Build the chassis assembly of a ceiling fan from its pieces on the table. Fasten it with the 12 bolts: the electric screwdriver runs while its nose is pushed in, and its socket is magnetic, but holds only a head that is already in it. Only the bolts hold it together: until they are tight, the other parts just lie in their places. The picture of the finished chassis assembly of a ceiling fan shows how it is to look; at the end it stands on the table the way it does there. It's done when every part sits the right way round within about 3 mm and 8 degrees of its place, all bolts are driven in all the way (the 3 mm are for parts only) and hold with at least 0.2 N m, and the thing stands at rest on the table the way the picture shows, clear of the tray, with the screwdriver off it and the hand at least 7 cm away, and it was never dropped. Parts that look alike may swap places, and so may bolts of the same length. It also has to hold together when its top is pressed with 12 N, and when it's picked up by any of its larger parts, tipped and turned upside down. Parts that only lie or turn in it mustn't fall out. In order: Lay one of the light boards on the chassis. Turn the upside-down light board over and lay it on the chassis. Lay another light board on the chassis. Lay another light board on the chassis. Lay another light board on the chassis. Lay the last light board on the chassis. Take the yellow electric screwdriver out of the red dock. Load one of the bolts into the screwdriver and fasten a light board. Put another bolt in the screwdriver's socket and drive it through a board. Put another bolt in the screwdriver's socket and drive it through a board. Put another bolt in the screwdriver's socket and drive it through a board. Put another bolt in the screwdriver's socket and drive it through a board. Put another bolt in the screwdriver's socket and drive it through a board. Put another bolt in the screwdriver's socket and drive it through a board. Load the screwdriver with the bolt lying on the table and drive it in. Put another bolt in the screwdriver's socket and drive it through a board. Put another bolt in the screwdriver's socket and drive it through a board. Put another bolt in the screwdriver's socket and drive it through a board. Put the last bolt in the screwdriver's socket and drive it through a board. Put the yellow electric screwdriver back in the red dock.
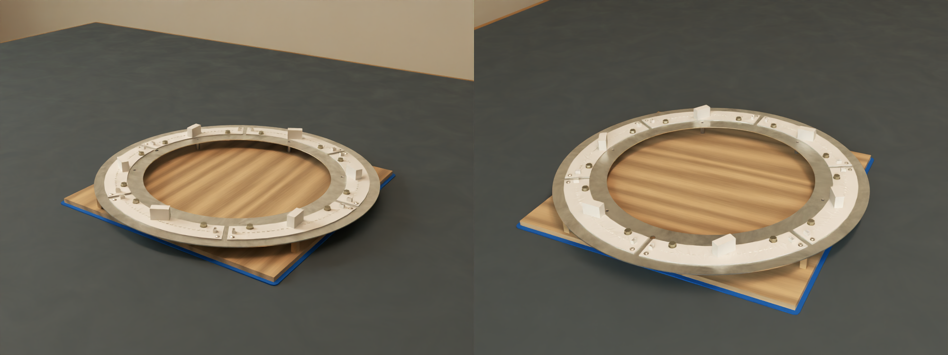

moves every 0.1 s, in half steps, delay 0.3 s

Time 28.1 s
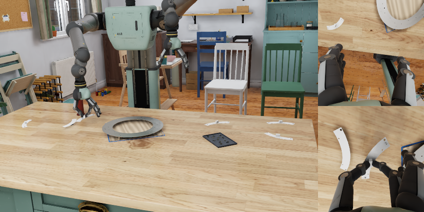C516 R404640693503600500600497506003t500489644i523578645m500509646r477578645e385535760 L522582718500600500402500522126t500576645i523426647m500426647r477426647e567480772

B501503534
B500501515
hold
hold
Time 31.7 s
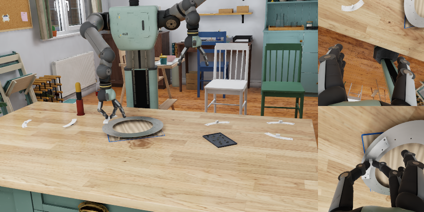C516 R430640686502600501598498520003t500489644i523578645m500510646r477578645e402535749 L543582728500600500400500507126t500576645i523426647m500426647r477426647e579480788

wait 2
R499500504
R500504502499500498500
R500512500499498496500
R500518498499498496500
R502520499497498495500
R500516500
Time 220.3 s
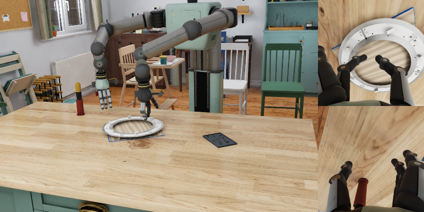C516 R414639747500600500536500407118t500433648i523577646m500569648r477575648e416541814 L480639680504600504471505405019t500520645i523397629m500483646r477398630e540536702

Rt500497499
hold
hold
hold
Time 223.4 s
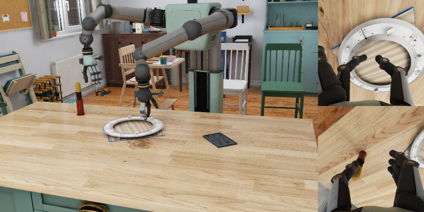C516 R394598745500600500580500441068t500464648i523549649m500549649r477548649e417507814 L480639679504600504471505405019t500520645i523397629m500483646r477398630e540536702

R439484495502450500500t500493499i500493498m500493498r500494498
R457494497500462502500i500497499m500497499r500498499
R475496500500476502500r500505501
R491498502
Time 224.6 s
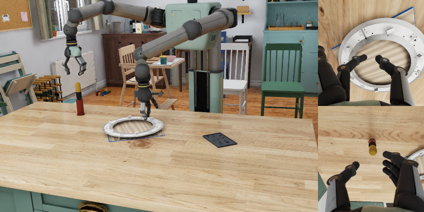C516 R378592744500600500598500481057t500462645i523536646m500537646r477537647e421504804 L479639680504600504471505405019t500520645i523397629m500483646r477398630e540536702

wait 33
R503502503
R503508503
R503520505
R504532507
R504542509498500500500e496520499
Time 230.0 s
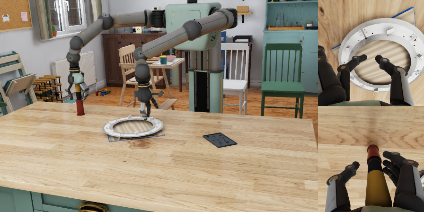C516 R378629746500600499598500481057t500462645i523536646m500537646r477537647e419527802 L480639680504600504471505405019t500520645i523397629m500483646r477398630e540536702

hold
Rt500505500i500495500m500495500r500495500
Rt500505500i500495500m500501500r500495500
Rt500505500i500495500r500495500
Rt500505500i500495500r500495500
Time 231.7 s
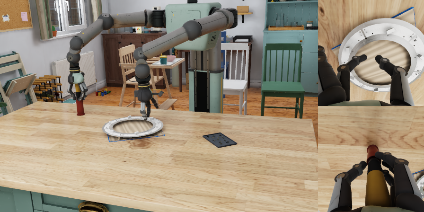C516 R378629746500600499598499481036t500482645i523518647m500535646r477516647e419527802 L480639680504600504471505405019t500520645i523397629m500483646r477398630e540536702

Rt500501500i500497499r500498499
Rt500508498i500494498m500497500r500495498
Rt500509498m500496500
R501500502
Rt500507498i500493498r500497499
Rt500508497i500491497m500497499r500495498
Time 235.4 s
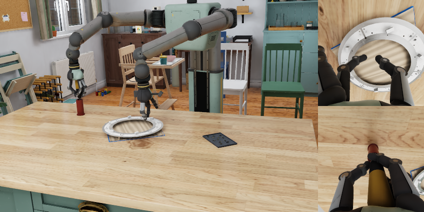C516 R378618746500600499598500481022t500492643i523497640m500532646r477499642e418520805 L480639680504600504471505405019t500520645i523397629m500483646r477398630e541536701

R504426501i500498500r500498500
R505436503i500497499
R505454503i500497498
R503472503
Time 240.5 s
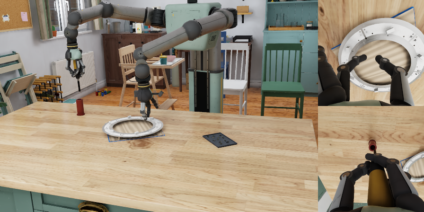C516 R378596746500600500598500481022t500492644i523497641m500532646r477494641e419509807 L479639680504600504471505405033t500526647i523397629m500475649r477398630e540536702

Lt500530494m500473495
Lt500516495
hold
hold
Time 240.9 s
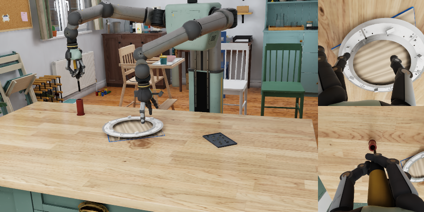C516 R378596746500600500598500481022t500492644i523497641m500532646r477494641e419509807 L479639680504600504471505405120t500569647i523397629m500431648r477398630e540536702

hold
hold
R508496500500496498500 L508498500500498500500t500499500m500501500
R519498497499490498500 L515496498t500499500
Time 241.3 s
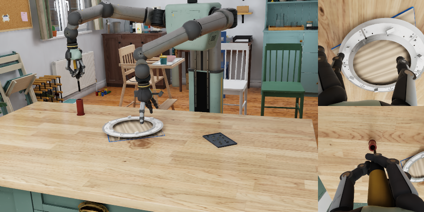C516 R378596746500600500598500481022t500492644i523497641m500532646r477494641e419509807 L479639680504600504471505405126t500575645i523397629m500426647r477398630e540536702

R537498491495482497500 L525494490500496500500t500496500m500503500r500499499
R559498488491470496500 L540490481500492502500t500497501m500503501
R579500483487458495500 L556488475500488502500t500490503i500503503m500515504r500501501
R595500476483450494500e489498534 L568486468500486500500t500479505i500506505m500533505r500503503
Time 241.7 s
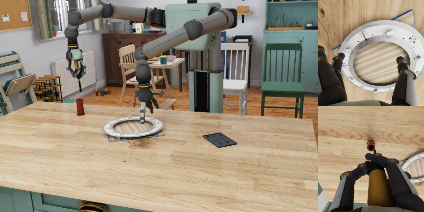C516 R383596744502600497600498492022t500492644i523496641m500532646r477494641e419509808 L483639678504600504473505404126t500573645i523397629m500429647r477399630e543536699

R603502475481444493500 L576486461498484500500t500479504i500506505m500533504r500506505
R605504477479442495500 L579486458498484500500t500472502i500506505m500541498r500508506
R605506477476444496500t500522487i500497499m500477495r500498499 L580486460500484500500t500483500i500506505m500521497r500507505
R603504476476444498500 L578484460500484502500t500480497i500507505m500522493r500507505
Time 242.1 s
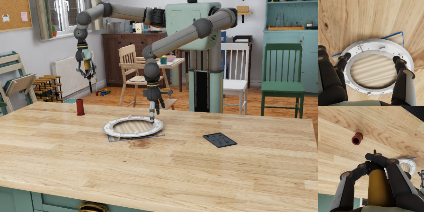C516 R403597739509599487595495531022t500492644i523496641m500532646r477494641e416508817 L497636670503600503484504401078t500555649i523403633m500459652r477403634e556532690

R603504475476444498500e498506510 L580486460498482501500t500482493i500507505m500511492r500507504
R605504475475446500500i500498499 L581486458498482500500t500477491i500506504m500517489r500507504
R605504475472446503500 L579484458500484500500t500486494i500507504m500506495r500507504
R605506475472446505500r500500501 L577484457500484500500t500512498i500492494m500477500r500490493
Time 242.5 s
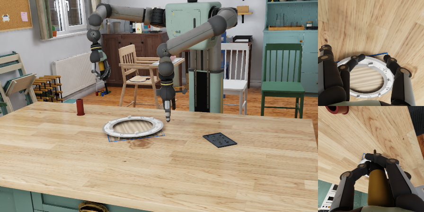C516 R422599734517596477577502563022t500493644i523496641m500532646r477493640e415511823 L512634662502600503495503400035t500536648i523409639m500483646r477410639e573530684

R603504475470448505500 L579484458498484500500t500507494i500489492m500483492r500485490e556486491
R603504476469448507500e501510488 L578486460498484501500t500505487m500484490r500487491
R602504478469450509500r500499499 L578484460498482501500t500495486i500491492m500499490r500491492
R603500475466450512500 L579482458498482501500t500499490i500494495m500497496r500495496
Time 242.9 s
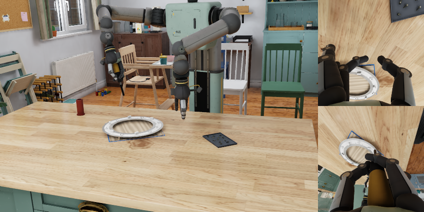C516 R445600728525590466546520586022t500493644i523496641m500532646r477493641e414514824 L528631653502600502507502400038t500531642i523407637m500476640r477407637e587527681

R603508476466452512500 L580490460500484500500t500507502m500502499
R601506476466452514500 L576486459500484500500t500509502
R601508476465454516500r500501500e507518454 L576484461500482500500t500504500m500505500
R601508476463456515500 L574482461498484500500t500496498m500505500
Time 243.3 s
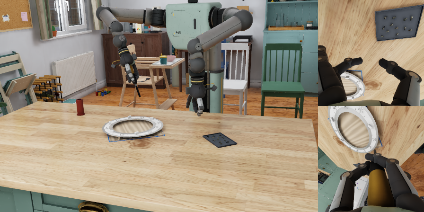C516 R470602721534582454505547588022t500493644i523496641m500532646r477493640e414516819 L547627642501600501521501402039t500530630i523397629m500474631r477397629e601525680

R596506479463458515500m500476494 L569484464498486500500t500492498m500505500
R585506482467464516500e512522452 L559488472498486500500t500490499m500505500
R567504486474472514500 L544490480498490500500t500490499m500505500e516502502
R546502491481482510500 L528492486498494501500t500489500m500505500
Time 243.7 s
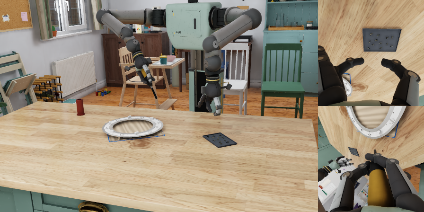C516 R489604716540574446475565572022t500493644i523496641m500532646r477493640e416521810 L561625634500600501532501405034t500530630i523397629m500479631r477397629e610524681

R525502498489490503500e506510483 L517498496500496500500t500501499m500502499
L504492499t500497497i500502502m500510495r500502502
Lt500491494i500505504m500519489r500505504
R497496503500500500500 Lt500485491i500508506m500524484r500507506
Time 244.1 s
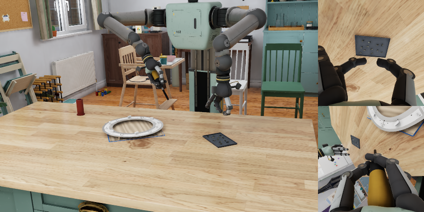C516 R501604713543569442460572556022t500493644i523496641m500532646r477493640e418524803 L568624631500600500537500407019t500521629i523397629m500484630r477397629e614524682

R500498502 Lt500486493i500507505m500518489r500506505
Lt500501504i500495496m500487509r500496496
hold
Lr500494495
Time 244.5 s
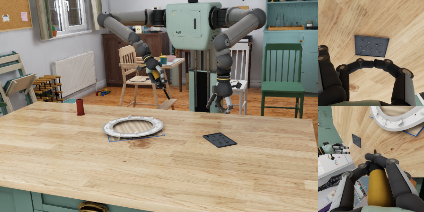C516 R500604713543569442460573556022t500493644i523496641m500533646r477493640e418524803 L568623631500600500537500407000t500513625i523405635m500499622r477404635e614524682

Rr500500501
hold
hold
hold
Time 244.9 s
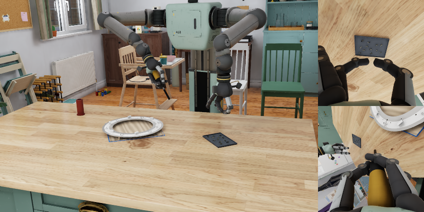C516 R500604713543569442460572556022t500493644i523496641m500532646r477493641e418524803 L568623631500600500537500407010t500515629i523397629m500487630r477397629e614524682

Rr500500499
hold
hold
hold
Rr500500501
hold
hold
hold
Rr500500499
hold
hold
hold
Rr500500501
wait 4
Rr500500499
hold
hold
hold
Rr500500501
hold
hold
hold
Rr500500499
Rt500521488
hold
hold
hold
Rr500500501
hold
hold
L501500502500504500500
Rr500500499 L500502502498514500500
L498508501498532500500
L496514501496552499500
L494522500496570499500
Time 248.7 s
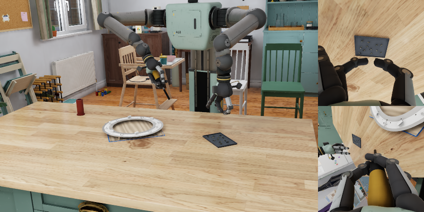C516 R500604713543569442460572556022t500493644i523496641m500533646r477493640e418524803 L568624631500600500530500405011t500516629i523397629m500487630r477397629e614524682

Rr500500501 L493528502495588497500e478496497
Re501500496 L491530502495596497500
R499498504500500502500 L492530500495600495500
R500500506 L494532500496598493500
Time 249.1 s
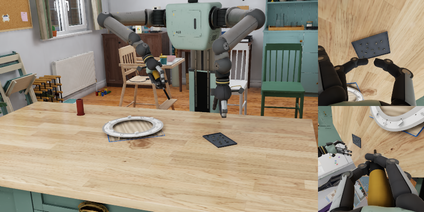C516 R500604713543569442460573556022t500493644i523496641m500533646r477493641e418524803 L567630630501600497473497404011t500516629i523397629m500487630r477397629e612524682

Rr500499499 L490528499495600495500e484518498
L491534502496594493500
L492538500496582493500e480530497
L490540498495564495500
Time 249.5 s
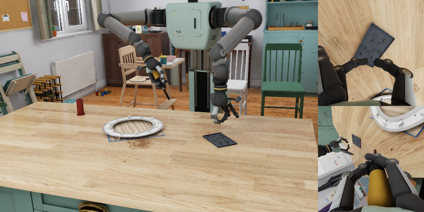C516 R500604713543569442460572556022t500493644i523496641m500533646r477493641e418524803 L565637630502600493415498447011t500516629i523397629m500487630r477397629e608526681

Rr500501500 L490536499497540495500
L490530499499522498500
L494520500500508500500
L498512501
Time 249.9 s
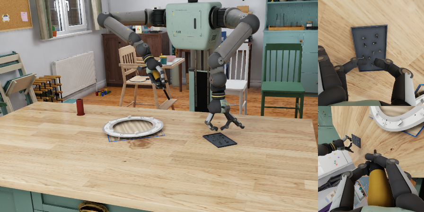C516 R500604713543569442460572556022t500493644i523496641m500533646r477493640e418524803 L563645629502599490401501484011t500516629i523397629m500487630r477397629e604531681

hold
hold
hold
hold
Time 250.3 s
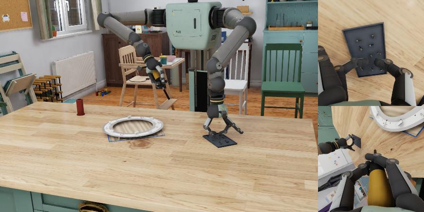C516 R500604713543569442460572556022t500493644i523496641m500533646r477493640e418524803 L562649628502600490401501488011t500516629i523397629m500487630r477397629e602533681

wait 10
Rr500501501
hold
hold
hold
Rr500499500
hold
hold
hold
hold
hold
hold
hold
hold
L500498502
L499502504
L499508504
L497516503498498500500
L497522503498496500500
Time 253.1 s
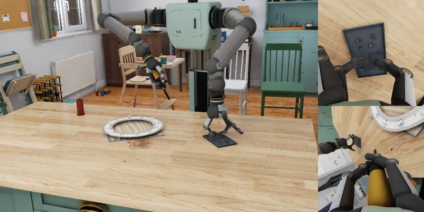C516 R500604713543569442460572556022t500493644i523496641m500533646r477493641e418524803 L562649628502600490401501488011t500516629i523397629m500487630r477397629e602533681

L497520503
L499512504
Rr500499499 L499506504
L501504502
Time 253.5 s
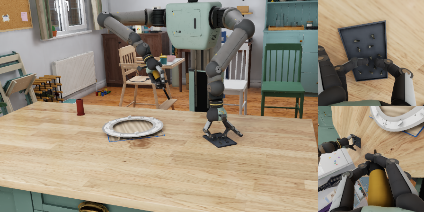C516 R500604713543569442460572556022t500493644i523496641m500533646r477493641e418524803 L561654628503599490401501486011t500516629i523397629m500487630r477397629e600536681

hold
R500498502m500475493
Rr500501500
Lt500501501
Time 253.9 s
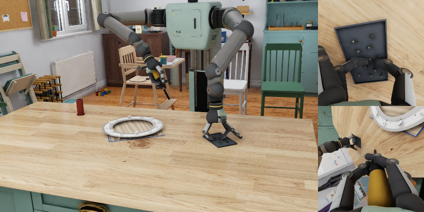C516 R500604713543569442460572556022t500493644i523496641m500533646r477493640e418524803 L561655629502599490401501486011t500515628i523397629m500487630r477397629e600537681

Lm500499501
Lt500500501m500500501
Rt500520488 Lt500496501m500504501
Lm500505500
Lt500496500m500505500
Lt500496500m500505500
Lm500505500
Lt500497500
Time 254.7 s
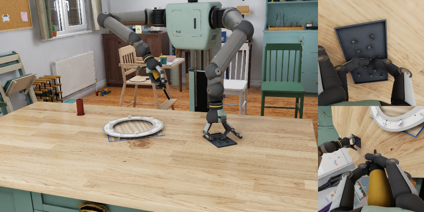C516 R500604713543569442460572556022t500493644i523496641m500533646r477493640e418524803 L561655628502599490401501486004t500512629i523397629m500490630r477397629e600537681

Lt500497500
Lt500501500m500500501
Lt500500499i500501501m500503498r500501501
L501498504t500498498i500504503m500506496r500504503
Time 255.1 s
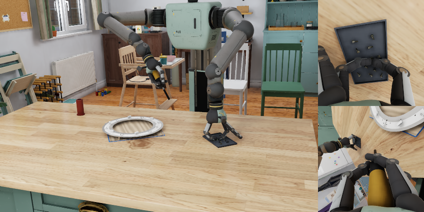C516 R500604713543569442460572556022t500493644i523496641m500533646r477493640e418524803 L561655628502599490401501486000t500509629i523397629m500494630r477397629e600537681

L501496504t500497498i500508506m500507496r500508506
L501492502
L500482502t500496498i500506505r500506505
L500474502i500507504r500507505
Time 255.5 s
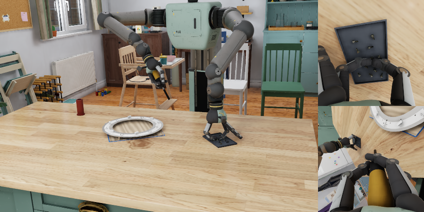C516 R500604713543569442460572556022t500493644i523496641m500533646r477493640e418524803 L561655629503599490401501486000t500510628i523402633m500495630r477401632e600537681

L500472502i500507504r500507504
L500474502i500507504r500507504
L501482502i500507504r500507504
Rr500501501 Lr500507504
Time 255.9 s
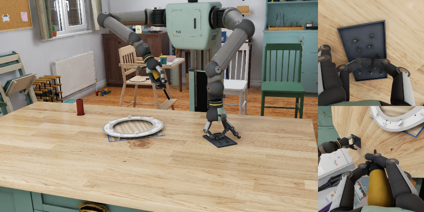C516 R500604713543569442460572556022t500493644i523496641m500533646r477493640e418524803 L561651629503599490401501486000t500510628i523410638m500495630r477409638e601534681

Li500506503r500507504
Li500506503r500507503
L499498504
Rr500499499 Li500504502r500503502
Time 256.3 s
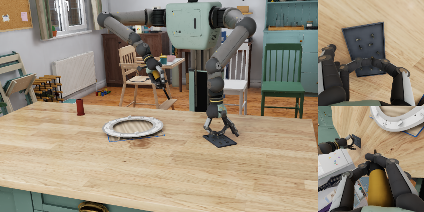C516 R500604713543569442460572556022t500493644i523496641m500533646r477494640e418524803 L562649629503599490401501486000t500510628i523416642m500495630r477416642e602533681

L499496504r500501501
L499490506
R500498502r500500501 L496482509502496500500
R501500502 L490474516503486503500
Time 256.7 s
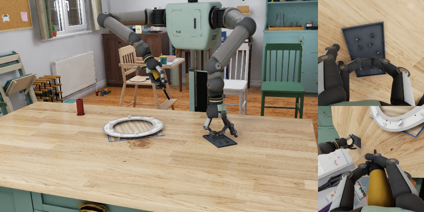C516 R500604713543569442460572556022t500493644i523496641m500533646r477494640e418524803 L561649629503599490401501486000t500510628i523421644m500495630r477422645e602533681

R502500500 L483472525506472508500
R502500500 L477474535514452512500
R502500500r500499499 L469478542519434513500
R502502500 L467488547526420513500
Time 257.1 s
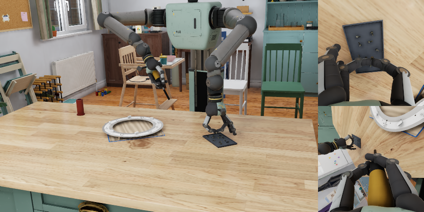C516 R501605713543569442460572556022t500493644i523496641m500533646r477494641e419524803 L560645631502600492402500479000t500510628i523422645m500495630r477422645e604531681

R502502500 L464496551532408512500
R502502500i500499500 L464500551537406509500
R502502499r500501500 L464500551538406503500
R502502499 L464500553542406498500
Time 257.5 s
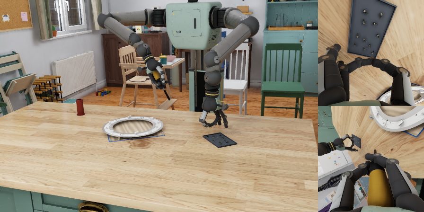C516 R501606712543569442460572556022t500493644i523496641m500533646r477493640e419525802 L552642641491599508433500426000t500510628i523422645m500495630r477422645e606535681

R502502499i500498499 L462500552545408495500
L463500550548410489500
R502500500 L464500551551412486500
R502502499 L464500553552416482500e478530505
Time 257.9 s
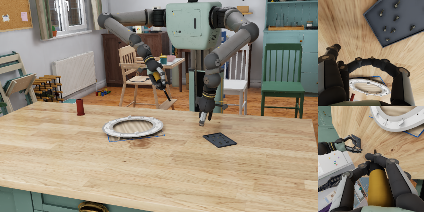C516 R501606711543569442460572556022t500493644i523496641m500533646r477493640e419526801 L545642651480595525488523403000t500510628i523422645m500495630r477422645e605542682

R502502499 L464502553555418477500e474524504
R502502499 L464500551558420473500e468522504
R502502500 L464500553561422470500e466522506
R502502500 L462500554565428465500e461520507
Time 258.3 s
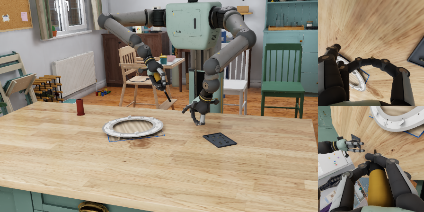C516 R502608711543569442460572556022t500493644i523496641m500533646r477493640e420526800 L535642663467583545556556438000t500509628i523422645m500495630r477422645e602549683

R502504500 L463504555568432461500e459526506
R502500499 L462502552568436459500e458528510
R502498499 L462498552567440457500e460526513
R504500501 L464488551560452459500e475522510
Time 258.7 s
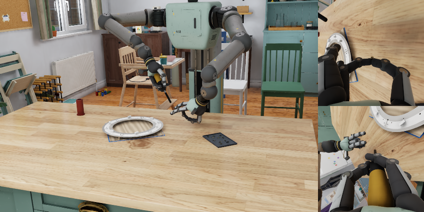C516 R502609710543569442460572556022t500493644i523496641m500533646r477493640e420527799 L527643674457568560587550506000t500509628i523422645m500495630r477422645e596554685

R501500502 L467476549550462467500
R501500502 L472472545534476478500e509510504
R502498500 L479474536520486486500
L485482525
